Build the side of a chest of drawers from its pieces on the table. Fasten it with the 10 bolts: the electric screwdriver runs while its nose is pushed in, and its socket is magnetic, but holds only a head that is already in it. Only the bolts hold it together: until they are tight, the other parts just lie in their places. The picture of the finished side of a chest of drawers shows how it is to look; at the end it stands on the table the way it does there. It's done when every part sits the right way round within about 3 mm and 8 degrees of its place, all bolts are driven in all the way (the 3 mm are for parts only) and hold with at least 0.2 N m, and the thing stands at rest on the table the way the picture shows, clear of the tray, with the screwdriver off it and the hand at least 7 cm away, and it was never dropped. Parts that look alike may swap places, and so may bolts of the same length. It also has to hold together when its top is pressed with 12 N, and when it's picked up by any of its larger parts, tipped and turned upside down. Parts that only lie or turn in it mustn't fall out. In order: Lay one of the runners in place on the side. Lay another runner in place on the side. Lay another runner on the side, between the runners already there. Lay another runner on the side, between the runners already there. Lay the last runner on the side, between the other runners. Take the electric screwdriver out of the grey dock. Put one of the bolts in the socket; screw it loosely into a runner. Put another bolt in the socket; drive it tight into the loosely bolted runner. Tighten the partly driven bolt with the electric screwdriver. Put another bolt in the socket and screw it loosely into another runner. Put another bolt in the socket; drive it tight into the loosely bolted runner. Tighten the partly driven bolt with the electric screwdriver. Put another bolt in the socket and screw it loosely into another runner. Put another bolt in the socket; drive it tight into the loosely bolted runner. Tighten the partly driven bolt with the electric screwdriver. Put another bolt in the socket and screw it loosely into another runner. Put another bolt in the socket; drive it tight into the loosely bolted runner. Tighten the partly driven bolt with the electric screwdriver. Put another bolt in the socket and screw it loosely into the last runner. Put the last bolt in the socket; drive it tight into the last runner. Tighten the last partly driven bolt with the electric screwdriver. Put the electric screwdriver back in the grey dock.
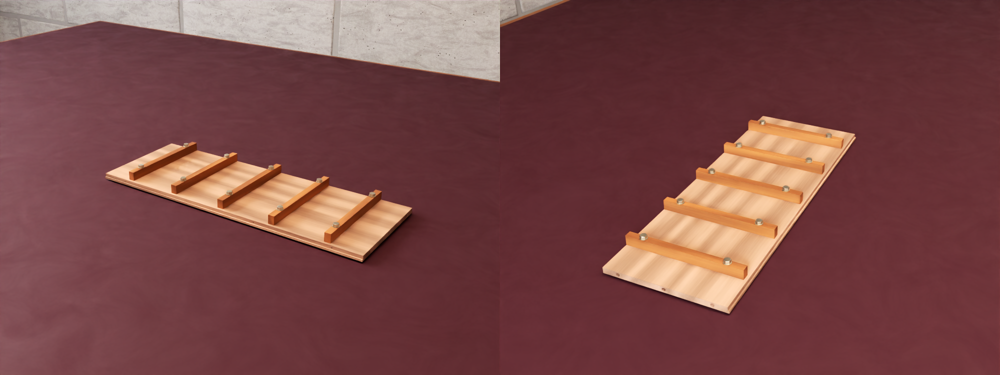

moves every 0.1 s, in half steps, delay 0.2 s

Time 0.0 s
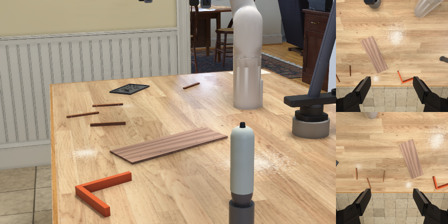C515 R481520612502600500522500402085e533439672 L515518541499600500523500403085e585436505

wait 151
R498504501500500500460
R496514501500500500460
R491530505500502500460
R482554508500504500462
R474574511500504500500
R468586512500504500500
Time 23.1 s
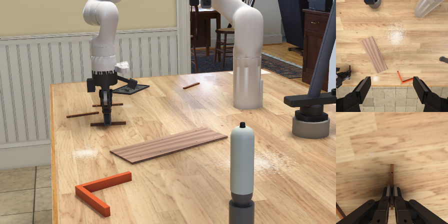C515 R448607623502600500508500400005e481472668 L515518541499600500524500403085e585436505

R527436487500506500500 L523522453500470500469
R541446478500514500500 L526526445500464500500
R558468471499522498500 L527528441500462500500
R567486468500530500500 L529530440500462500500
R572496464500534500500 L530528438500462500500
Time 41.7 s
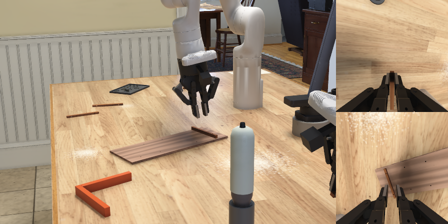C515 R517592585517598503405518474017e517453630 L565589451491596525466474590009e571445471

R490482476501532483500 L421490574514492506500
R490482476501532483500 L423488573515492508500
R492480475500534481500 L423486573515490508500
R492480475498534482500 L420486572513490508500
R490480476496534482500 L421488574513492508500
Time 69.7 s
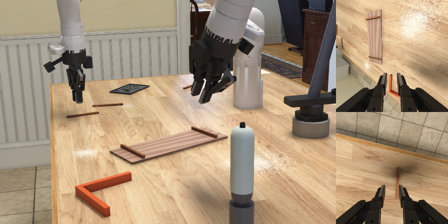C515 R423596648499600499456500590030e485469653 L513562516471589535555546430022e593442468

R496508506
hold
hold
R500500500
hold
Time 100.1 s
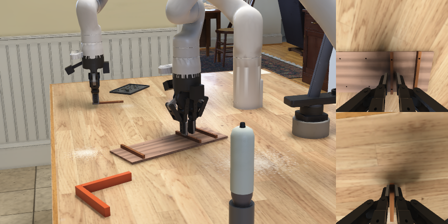C515 R433606680499600499487500599009e486467673 L507602582501600500581500558017e541461545

R538466423479510499500 L492466502515476481500
R542472415474512498500 L491468505519476479500
R543478412472512499500e532476513 L491470505519476481500
R543478412470512499500 L489470506522476482500
R543478412470512499500 L491468505522476482500
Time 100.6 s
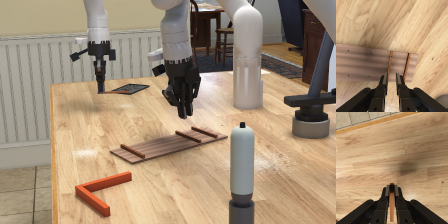C515 R440593665499599487493513599009e496458673 L505591582512599511570484570017e539458534

R543476412471512501500 L490466501522476482500
R542476411471512501500 L491466505522476484500
R541478413471512501500 L489468504523474486500
R541478413471512501500 L491468505525476488500
R543478412472512503500 L490470503525476488500
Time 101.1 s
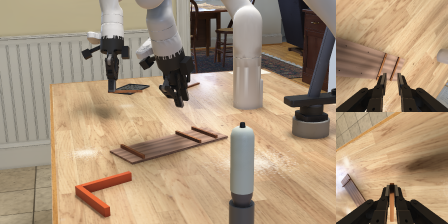C515 R453586638496592460505540592009e505452677 L503581583522591535547459578024e534457520

R541478417472510505500 L490470503524476490500
R537480425474510504500 L492472502522478491500
R533484433476510504500 L492476507521480493500
R529486440480508504500 L492488513519482494500
R523488453484508503500 L495504525517486494500
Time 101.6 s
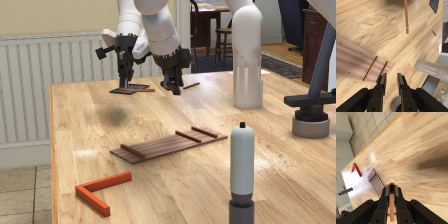C515 R464580616489579440513561578009e509451685 L500573584520579558525439575024e534457506

R517492467488506502500 L497530541510492497500
R508494480492502502500 L496548554504496499500
R503498491496500501500 L501550554
L499542542
L500528532
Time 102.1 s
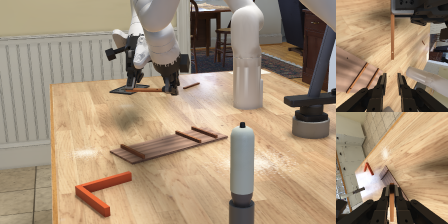C515 R470577604483571432515570570009e506455695 L499577592516571569514430570024e527462503

L499516517
L498506507
L501502502
hold
hold
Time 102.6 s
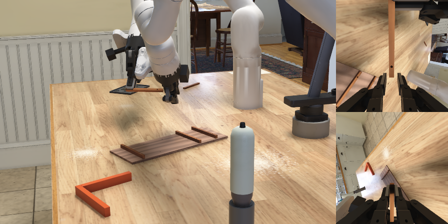C515 R470577604483571431515571569009e506456696 L499584599516571569514429569024e521468507

hold
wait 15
L498500501
L493498498
L486494496
L475488493
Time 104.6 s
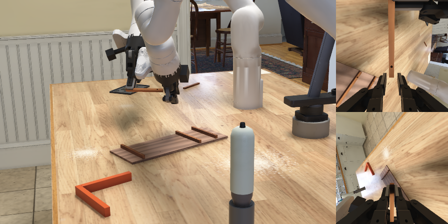C515 R470577604483571431515571569009e506456696 L499584599516571569514430570024e521468507

L462484493
L454484494
L451486497
L449486498
L448486496
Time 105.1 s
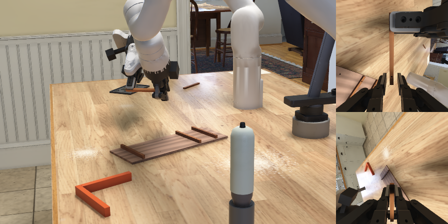C515 R470577604484571431515571569009e506456696 L491581598516571569514430570024e521468508

L457488497
L468492498
L479494499
L485494501
hold
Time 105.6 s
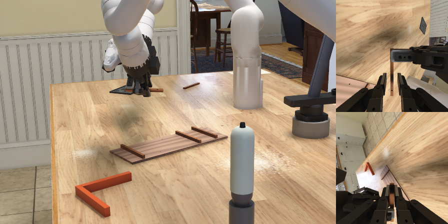C515 R470577604484571431515570569009e506456696 L480578597516571569514430570024e518471509

hold
hold
L500500500500500500476
hold
hold
hold
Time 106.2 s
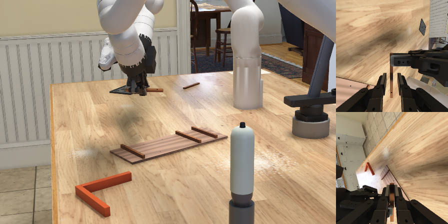C515 R470577604483571431515571569009e506456696 L477577597516571569514430570024e518472510

hold
hold
hold
hold
L500500500
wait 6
R500500500500500500514
R500500500500500500513
hold
hold
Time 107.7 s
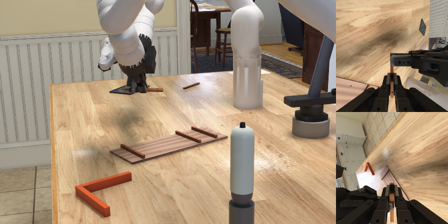C515 R470577604483571431515571569009e506456696 L477577597516571569514430570005e518472510

hold
hold
R500498500
R502492508
R504482518
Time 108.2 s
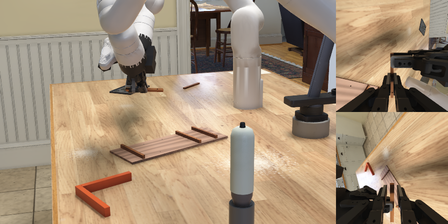C515 R470577604483571431515571569022e506456696 L477577597516571569514430570005e518472510

R508468537500498500500 L500496494
R513460555502496499500 L499492485498502501500
R522470573506490498500e569458465 L498492475492508502500
R528488581510484497500 L500496468489512504500
R529502589514478498500 L504504467483518506500
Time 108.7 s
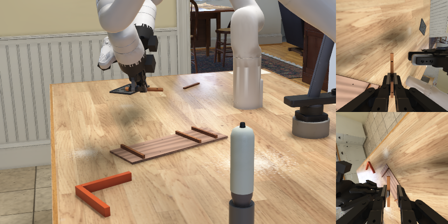C515 R472570613484572432514570570022e517449693 L477576595516572568515430570005e518471509

R531512597518474498508 L506516467477522507500
R535518600520472498500 L510524465473524509500
R535520600520472498500 L509526463474526511500
R535520602518472498500 L507524464475526512500
R537520601519470500500 L508526466475526512500
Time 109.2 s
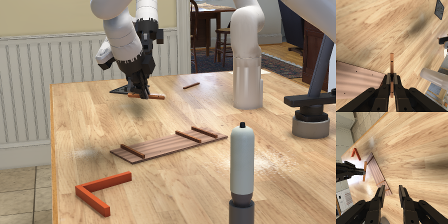C515 R480571636497580440500560580031e526444690 L478578586522583552531444577005e520469515

R537520601520470502500 L506524467475524514500
R535518602520472502500 L505524465477524514500
R534518605520472504500 L507524464478526516500
R533518603520472504500 L507526464478526518500
R533518603521472506500 L508524466479526519500
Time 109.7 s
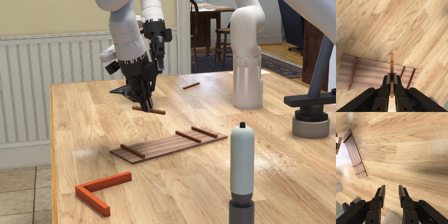C515 R491577666510589456475545586030e529444692 L480585576520595525557468576005e523468523

R533518603519472506500 L507524464479524519500
R533518603517472507500 L507524468483524518500
R533518603518472509500 L505528471485522518500
R533518603518472511500 L503534478488516514500
R533516601518472511500 L504538486493510511500
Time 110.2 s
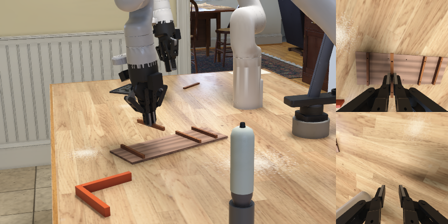C515 R499581691513595472454530583030e533443695 L482591568509599506575489565005e529464530

R533516601516472512500 L503534491496506506500
R533516603516472512500 L501524497
R533518603514472512500 L498512501
R532520599513472513500
R529528589512478511500
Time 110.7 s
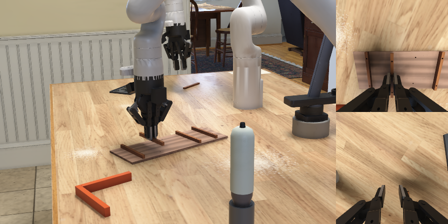C515 R508586721506599491429511570030e539443699 L482600565501600499581500558005e530465535

R525542578509484508500
R520550563506490504500
R515550548503496503500
R508540531
R506528519
